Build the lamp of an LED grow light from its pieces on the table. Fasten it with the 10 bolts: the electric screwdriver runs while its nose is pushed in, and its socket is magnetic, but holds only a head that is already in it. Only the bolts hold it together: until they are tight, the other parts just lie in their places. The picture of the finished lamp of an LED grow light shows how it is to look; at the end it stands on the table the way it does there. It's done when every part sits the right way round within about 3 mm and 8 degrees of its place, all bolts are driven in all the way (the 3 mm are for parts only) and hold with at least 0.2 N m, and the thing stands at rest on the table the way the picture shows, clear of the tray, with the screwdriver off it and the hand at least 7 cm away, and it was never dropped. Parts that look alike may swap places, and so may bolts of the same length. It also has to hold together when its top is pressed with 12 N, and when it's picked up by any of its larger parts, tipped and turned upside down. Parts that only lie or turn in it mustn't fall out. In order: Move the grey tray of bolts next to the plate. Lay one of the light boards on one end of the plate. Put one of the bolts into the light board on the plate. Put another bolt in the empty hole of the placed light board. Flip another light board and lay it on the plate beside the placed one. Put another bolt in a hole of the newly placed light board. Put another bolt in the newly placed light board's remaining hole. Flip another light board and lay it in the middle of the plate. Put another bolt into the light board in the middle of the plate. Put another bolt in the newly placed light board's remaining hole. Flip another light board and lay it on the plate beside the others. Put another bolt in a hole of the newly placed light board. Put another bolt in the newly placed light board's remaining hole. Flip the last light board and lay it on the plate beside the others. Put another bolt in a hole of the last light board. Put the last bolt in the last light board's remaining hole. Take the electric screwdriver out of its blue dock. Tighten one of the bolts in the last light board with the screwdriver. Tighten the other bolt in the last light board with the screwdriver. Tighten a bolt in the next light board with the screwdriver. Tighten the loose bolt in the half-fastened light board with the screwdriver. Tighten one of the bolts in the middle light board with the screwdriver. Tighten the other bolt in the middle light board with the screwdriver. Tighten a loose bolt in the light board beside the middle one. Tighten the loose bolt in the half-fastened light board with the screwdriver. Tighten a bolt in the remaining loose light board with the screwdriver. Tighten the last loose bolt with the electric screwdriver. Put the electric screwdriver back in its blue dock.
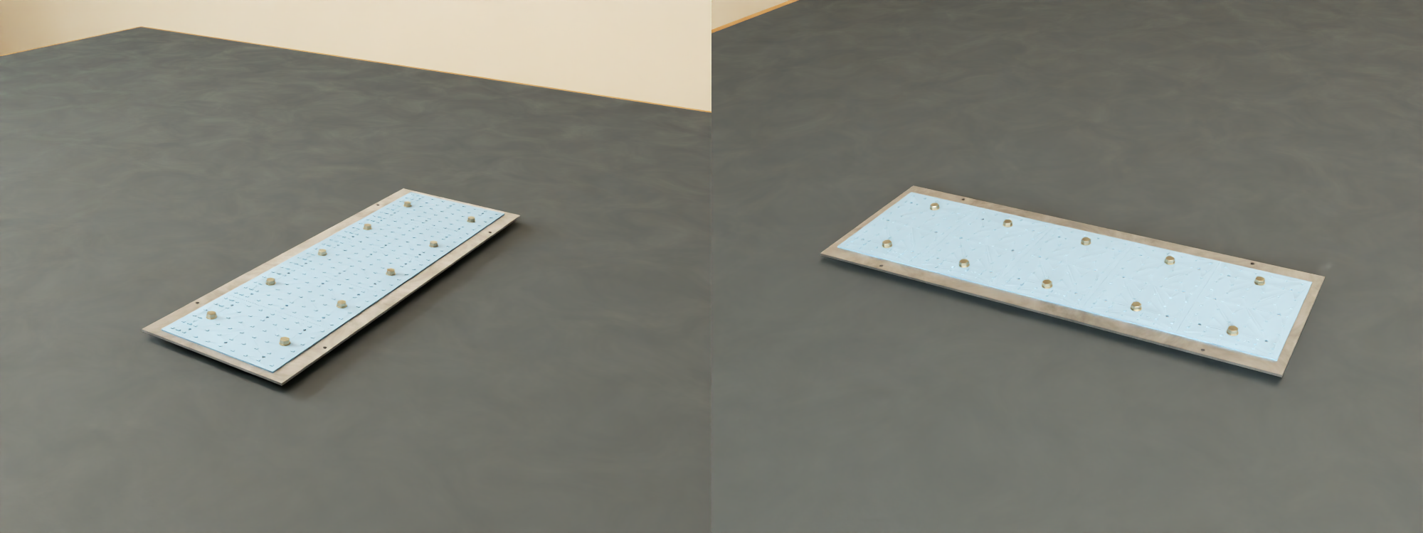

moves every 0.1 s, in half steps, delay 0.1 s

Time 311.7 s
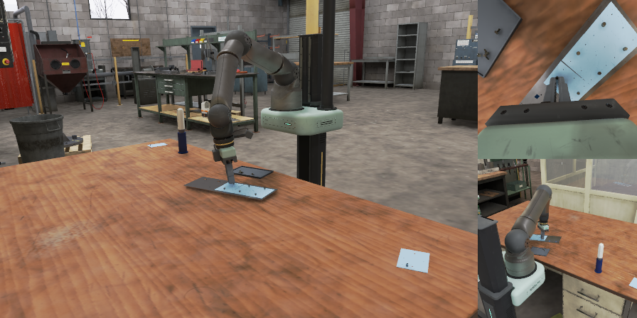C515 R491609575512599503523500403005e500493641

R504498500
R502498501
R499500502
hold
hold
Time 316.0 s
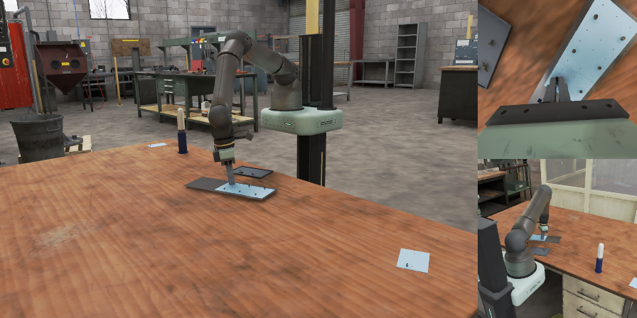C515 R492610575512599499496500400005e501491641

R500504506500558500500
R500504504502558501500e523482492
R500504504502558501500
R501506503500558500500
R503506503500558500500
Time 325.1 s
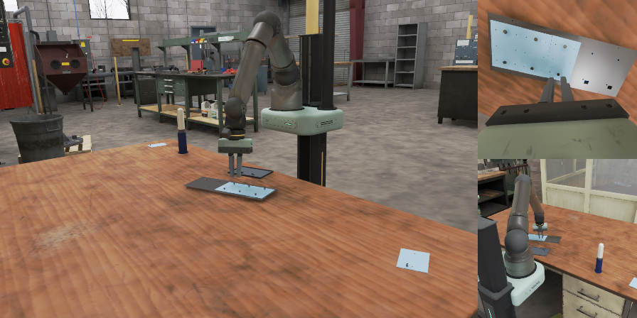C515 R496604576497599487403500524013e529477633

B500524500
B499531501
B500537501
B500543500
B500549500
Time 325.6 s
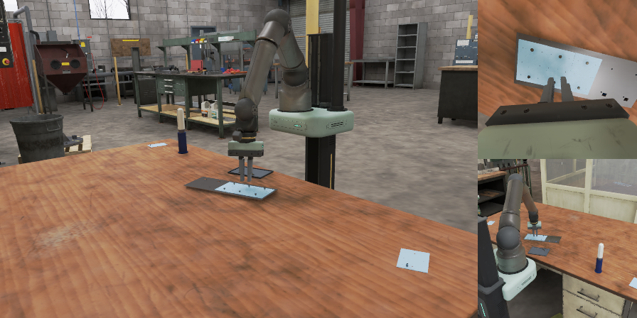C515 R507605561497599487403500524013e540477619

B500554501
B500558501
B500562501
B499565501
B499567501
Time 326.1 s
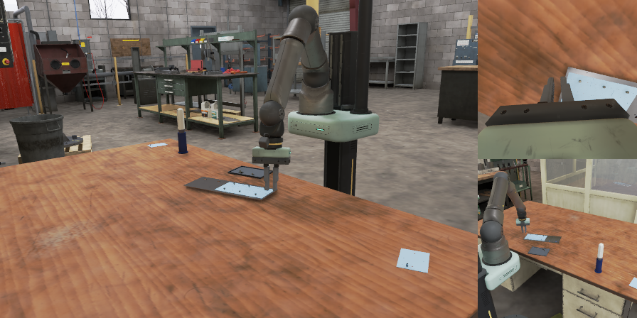C515 R528605534497599487403500523013e561477592

B501569501
B501570501
B500569501
B500568501
B500566501
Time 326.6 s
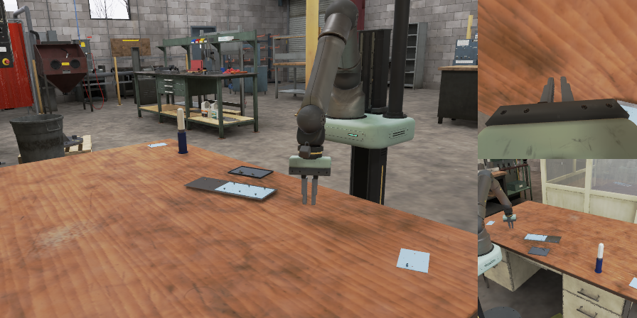C515 R552605503497599487403500523013e584477561

B500564500
B500561500
B500557501
B500552501
B501546501
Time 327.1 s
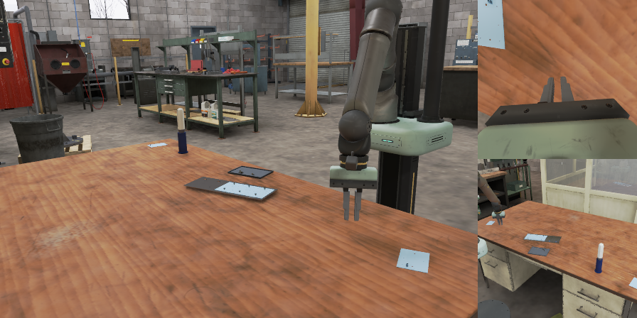C515 R572605476497599487403500523013e605477534

B501540501
B500535500
B500528500
B500520500
B500513500
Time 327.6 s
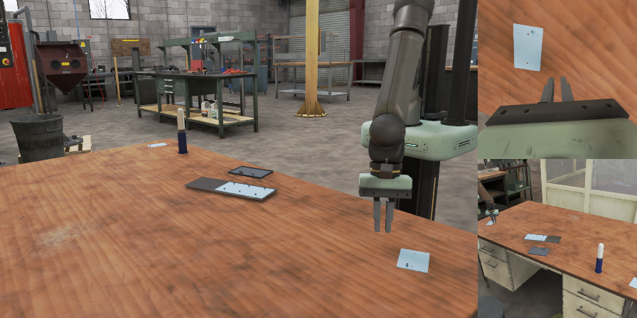C515 R583605462497599487403500523013e615477520

hold
hold
hold
hold
hold
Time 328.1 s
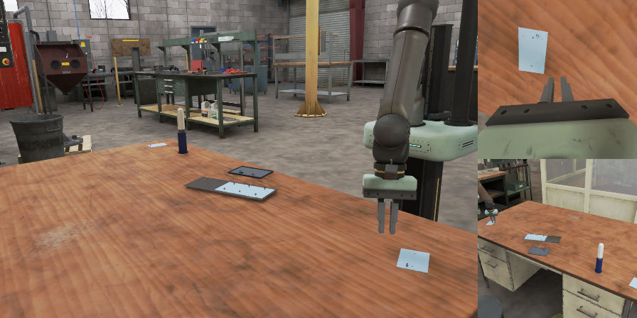C515 R584605461497599487403500523013e616477519

hold
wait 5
R500500500500500500540
R500494500500502500540
R501484498500504500540
R505474493500512500540
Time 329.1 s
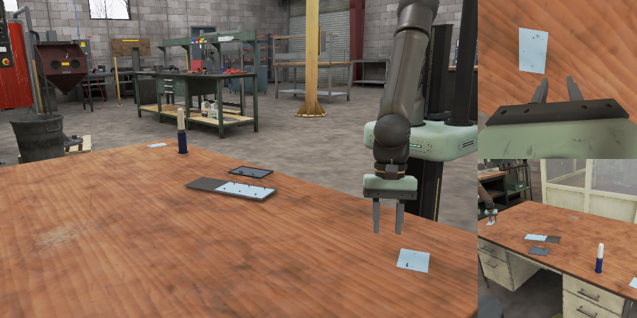C515 R584604461497599487403500524061e617476519

R507470490503524499540
R510470482503538497514
R514474478503552497500
R517480475505562498500
R520486474505566498500
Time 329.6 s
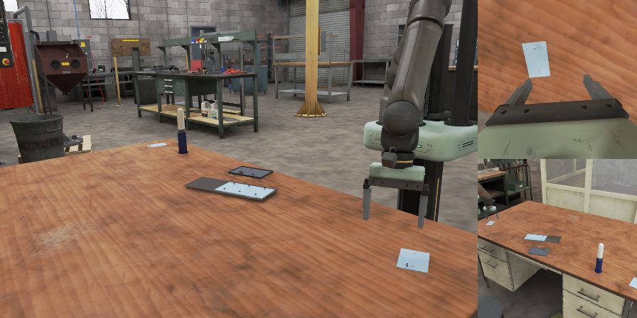C515 R587596456494599492417500556104e628476517

R520490474503566497500
R520490474502566494500
R521494476502566494500
R521496476502566494500
R522496475502568494500
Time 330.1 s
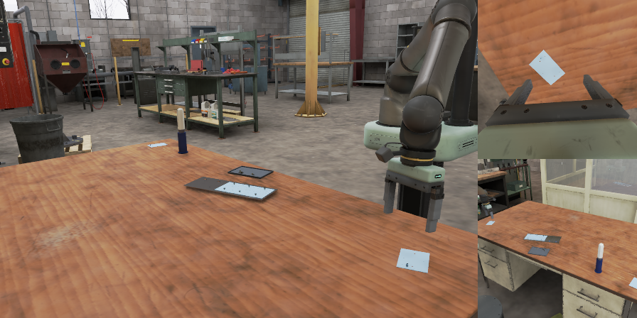C515 R592593449495600499468500595104e638483511

R519498471500568496500
R519502471500564496500e520532485
R519504476500560496500
R516512478500552496500
R510522482497538497500
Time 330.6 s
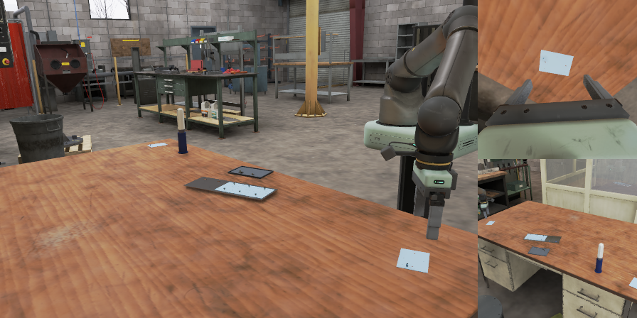C515 R598593441499600501529499596104e642492507

R503530488499524497500
R502532494
R501526498500502500500
R501516503
R499508502
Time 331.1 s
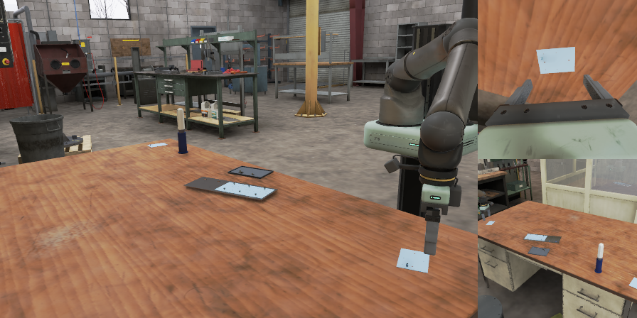C515 R599601439501600501544499590104e642497506

hold
hold
hold
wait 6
R502502501500500500495
R502508501498502499500
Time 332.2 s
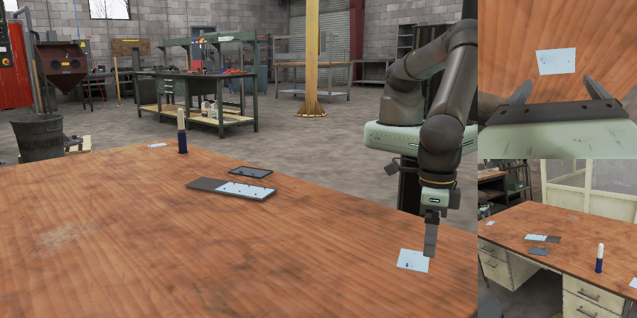C515 R599601440501600501543499590100e642497506

R502518501
R501530498
R502538496500502500500
R503536499498502499500
R502530501
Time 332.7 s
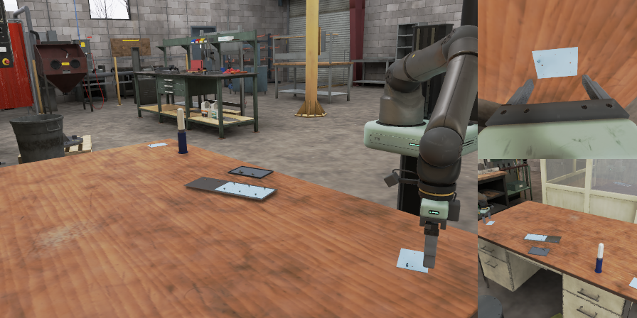C515 R599609439502600499545500589099e641502504

R499520502
R500514500
R503508499
hold
hold
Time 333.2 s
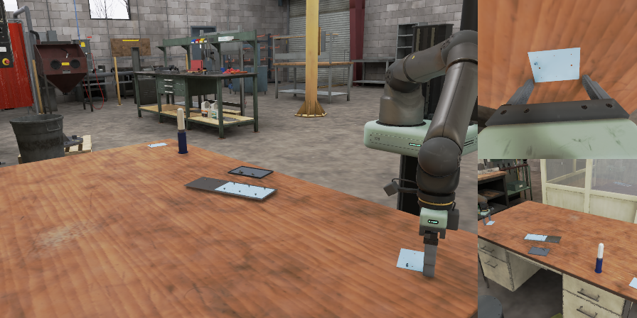C515 R599613439501600499545500589099e640504504

hold
hold
hold
hold
hold
R501504498
R501506498
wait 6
R500506500500500500496
hold
hold
R500506500500500500496
hold
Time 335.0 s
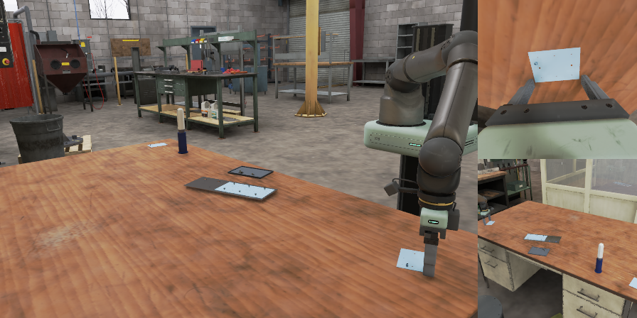C515 R599613439501600499545500589092e641504504

R500506500498500499496
hold
R500506500500500500496
hold
hold
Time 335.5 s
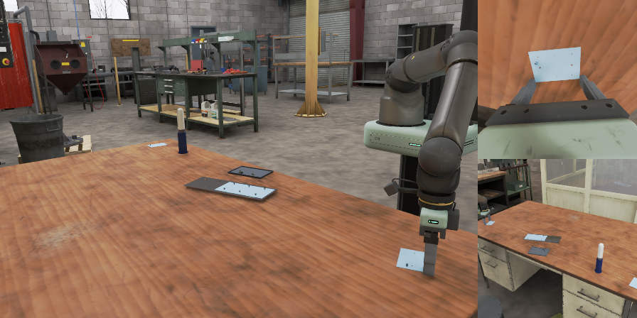C515 R599613439501600499545500589089e641504504

hold
hold
hold
hold
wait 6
R501504498
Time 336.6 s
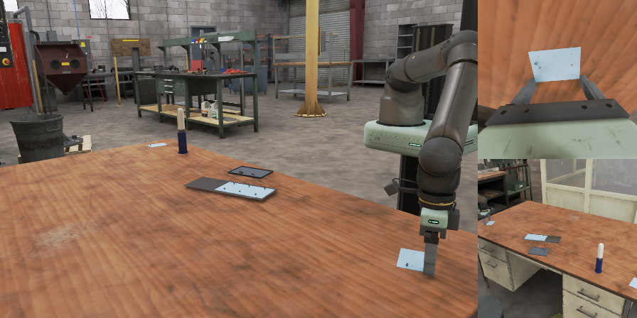C515 R599613439501600499545500589089e641504504

R501500498
R501490498
R500476500
R500464500e510480507
R501456498
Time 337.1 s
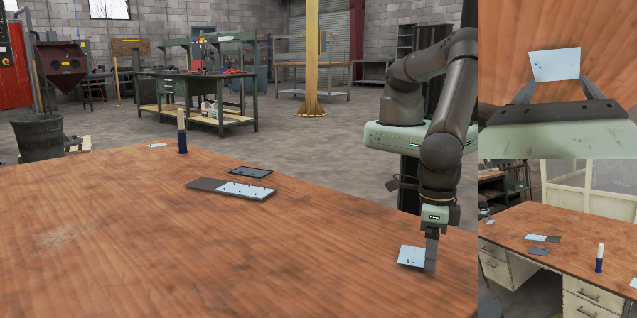C515 R600608439501600499545500589089e642501505

R501452498
R498452499
R498466499
R501480498
R500492500
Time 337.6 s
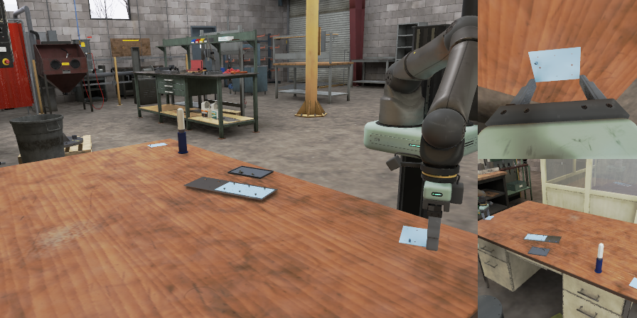C515 R600598439501600499545500589089e643495506

hold
hold
hold
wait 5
B500495500
B500488500
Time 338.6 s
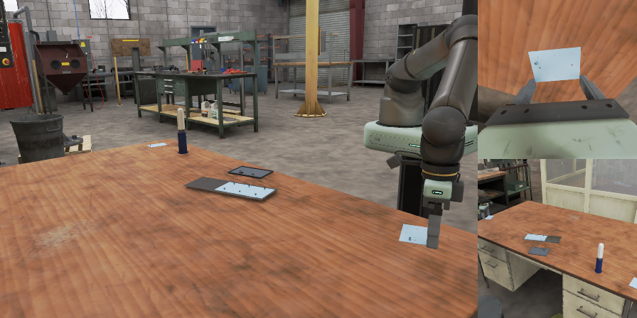C515 R599597439501600499545500589089e642495507

B500480500
B499473500
B499466500
B500460500
B500454500
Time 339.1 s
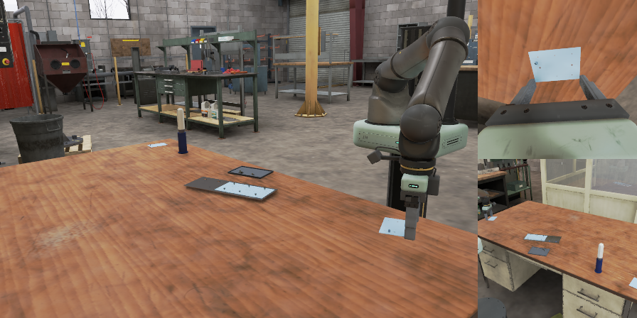C515 R589597452501600499545500589089e632495520

B500448500
B500443500
B499439500
B499436500
B500434499
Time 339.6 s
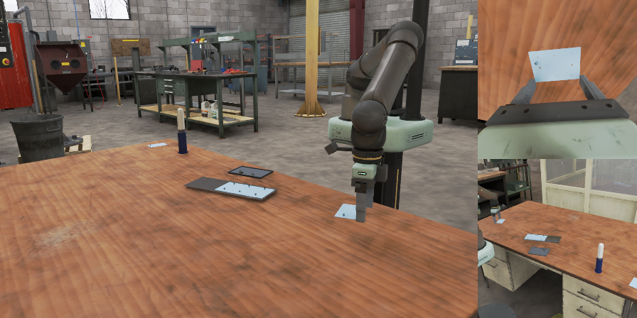C515 R570597478501600499545500589089e613495546

B500432499
B499431500
B499431500
B500432500
B500434500
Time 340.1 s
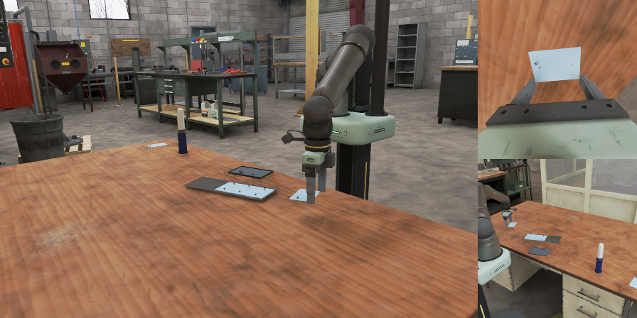C515 R546597509501600499545500589089e589495577

B500436500
R501500498 B500440500
B499444500
B499449500
B500454500
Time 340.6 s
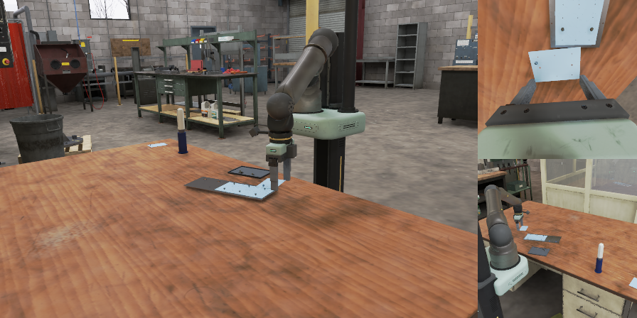C515 R526597535501600499545500589089e569495603

B500460500
B500467500
B500474500
B500482500
B500489500
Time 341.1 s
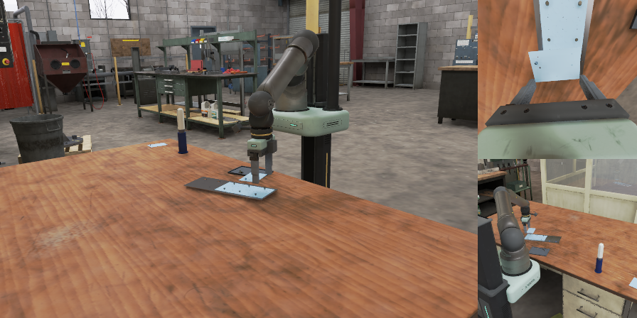C515 R516597549501600499545500589089e559495617

hold
hold
hold
hold
hold
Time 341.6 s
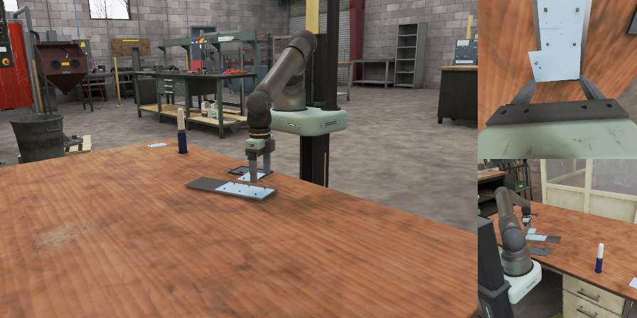C515 R515597549501600499545500589089e558495617

hold
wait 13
R497500503500494500500
R492500508501486498500
R485498515501474498500
R479496524501460498500
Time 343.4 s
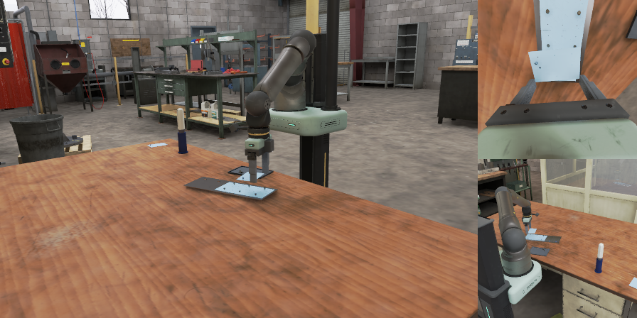C515 R514597551502600500538500593089e556494618

R473492532500448496500
R468490539501440494500
R466488540502436494500
R465490537502434494500
R461492540503434493500
